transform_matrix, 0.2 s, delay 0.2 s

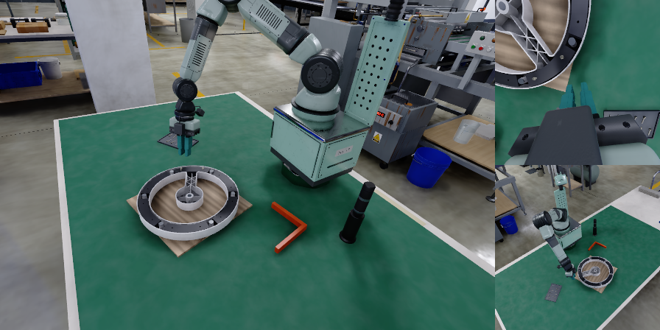R 398 -232 71, 13 16 -98, 65 -76 -4, 15. Camera 659 572 616, -45 -68 -58, -85 52 6
matrix: 0.747 0.652 0.132 0.398 0.633 -0.757 0.159 -0.232 0.204 -0.035 -0.978 0.071; gripper: 0.015

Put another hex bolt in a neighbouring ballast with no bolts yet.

matrix: 0.775 0.621 -0.115 0.378 0.625 -0.780 -0.002 -0.270 -0.091 -0.071 -0.993 0.069; gripper: 0.018
